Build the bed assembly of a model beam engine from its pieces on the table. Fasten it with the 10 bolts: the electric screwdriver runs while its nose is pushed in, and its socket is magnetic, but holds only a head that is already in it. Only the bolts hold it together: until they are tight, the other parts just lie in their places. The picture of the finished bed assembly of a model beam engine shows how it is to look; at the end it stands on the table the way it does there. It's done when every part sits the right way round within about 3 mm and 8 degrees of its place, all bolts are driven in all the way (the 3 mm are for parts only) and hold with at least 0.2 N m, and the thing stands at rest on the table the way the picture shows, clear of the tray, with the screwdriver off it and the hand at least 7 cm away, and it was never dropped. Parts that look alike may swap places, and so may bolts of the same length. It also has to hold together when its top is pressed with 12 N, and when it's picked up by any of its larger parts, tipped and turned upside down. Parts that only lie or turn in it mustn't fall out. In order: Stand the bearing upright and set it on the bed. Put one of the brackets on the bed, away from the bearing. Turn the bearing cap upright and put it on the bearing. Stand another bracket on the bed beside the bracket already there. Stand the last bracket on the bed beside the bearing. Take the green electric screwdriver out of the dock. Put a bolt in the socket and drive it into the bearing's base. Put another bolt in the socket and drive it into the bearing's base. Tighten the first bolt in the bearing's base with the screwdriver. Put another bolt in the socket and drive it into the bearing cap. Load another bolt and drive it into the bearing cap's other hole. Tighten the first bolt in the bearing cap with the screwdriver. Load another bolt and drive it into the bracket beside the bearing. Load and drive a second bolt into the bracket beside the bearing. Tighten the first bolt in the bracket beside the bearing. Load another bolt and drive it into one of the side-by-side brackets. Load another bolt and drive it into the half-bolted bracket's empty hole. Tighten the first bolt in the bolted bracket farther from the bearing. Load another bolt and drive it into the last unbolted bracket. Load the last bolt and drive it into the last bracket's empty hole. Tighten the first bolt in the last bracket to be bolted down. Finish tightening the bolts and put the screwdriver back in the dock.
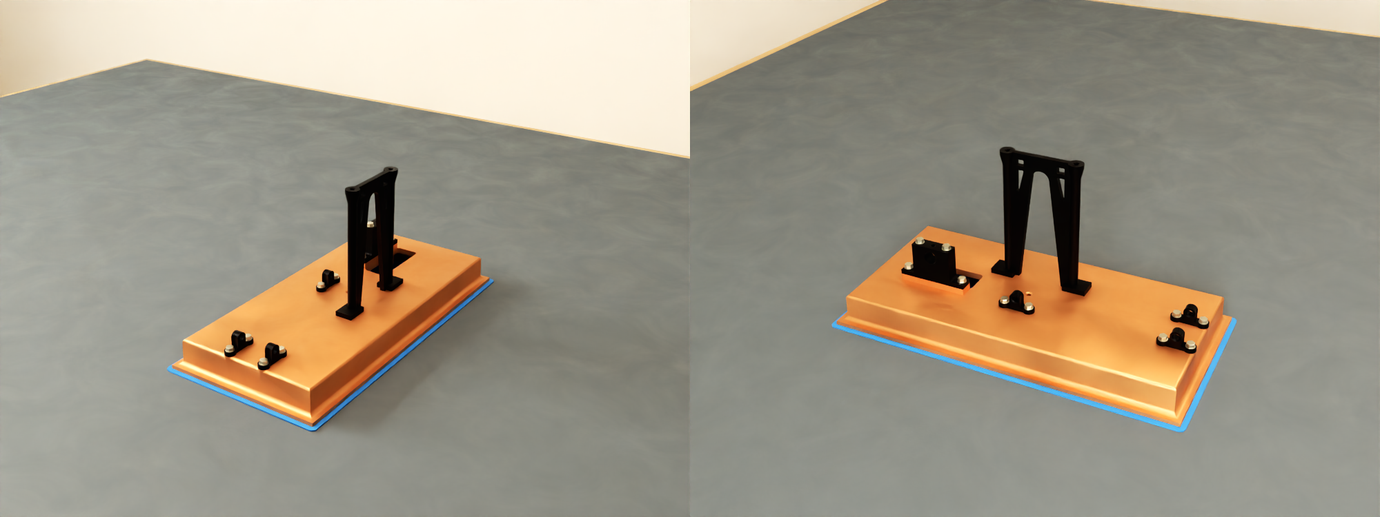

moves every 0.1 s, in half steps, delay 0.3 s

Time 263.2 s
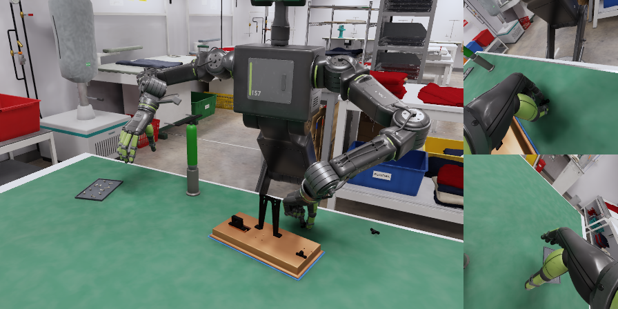C521 R427607526500600500455500411096t515488623i521606624m504606625r487607622l472604602e416565621 L553638473514599506542500409005t515468624i516439625m506456574r490460566l479461559e616569478

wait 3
Lt500499500
Lt500495500i500504500
hold
Lt500495500
Lt500495500i501504500
Lt500496500i500504500
Lt500495500
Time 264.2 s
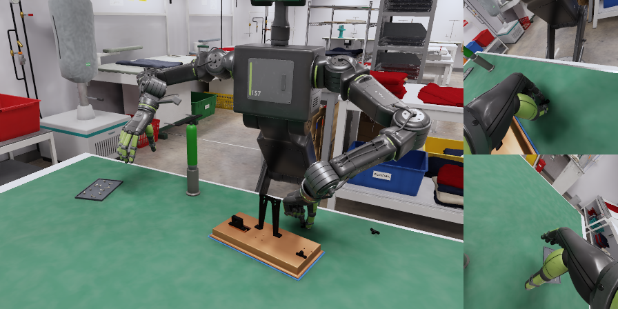C521 R427607526500600500455500411096t515488623i521606624m504606625r487607622l472604602e416565621 L553638474514599506542500409000t515464624i516442625m506456574r490460566l479461559e616569478

Lt500497499i500502499
Lt501493498i501505498m500500498r500500498l500499498
Lm500500497r500500497l501500497
Lt500492498i501507498m500500497
